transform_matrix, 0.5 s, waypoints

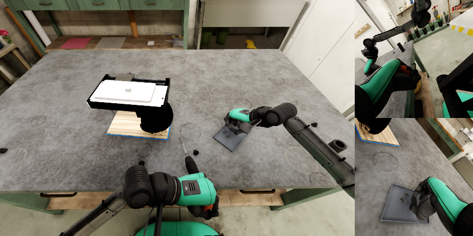R 492 -230 24, -1 2 -100, 89 45 0, 0, tips 18 40 106, 19 53 108, 7 45 64, -10 42 57, -21 41 52. L 206 -86 66, -13 -31 -94, -21 94 -28, 0, tips 36 -64 103, 20 -36 70, 6 -35 70, -9 -32 64, -22 -32 60. Base. Camera 136 -2 531, 64 -1 -77, -1 -100 0
right matrix: -0.453 0.891 -0.013 0.492 0.891 0.454 0.016 -0.230 0.020 -0.004 -1.000 0.024; gripper: 0.000; thumb: 0.018 0.040 0.106; index: 0.019 0.053 0.108; middle: 0.007 0.045 0.064; ring: -0.010 0.042 0.057; little: -0.021 0.041 0.052
left matrix: -0.968 -0.212 -0.135 0.206 -0.162 0.937 -0.308 -0.086 0.191 -0.276 -0.942 0.066; gripper: 0.000; thumb: 0.036 -0.064 0.103; index: 0.020 -0.036 0.070; middle: 0.006 -0.035 0.070; ring: -0.009 -0.032 0.064; little: -0.022 -0.032 0.060
base: 0.000 0.000 0.000

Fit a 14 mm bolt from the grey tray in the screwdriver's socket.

right matrix: 0.532 0.846 -0.014 0.522 0.846 -0.532 0.024 -0.192 0.013 -0.024 -1.000 0.017; thumb: 0.018 0.043 0.105; index: 0.020 0.050 0.106; ring: -0.011 0.042 0.058; little: -0.021 0.040 0.053
left matrix: -0.969 -0.210 -0.128 0.207 -0.163 0.938 -0.305 -0.085 0.184 -0.275 -0.944 0.067; thumb: 0.034 -0.065 0.102; index: 0.022 -0.045 0.055; middle: 0.006 -0.043 0.057; ring: -0.010 -0.045 0.055; little: -0.022 -0.040 0.050
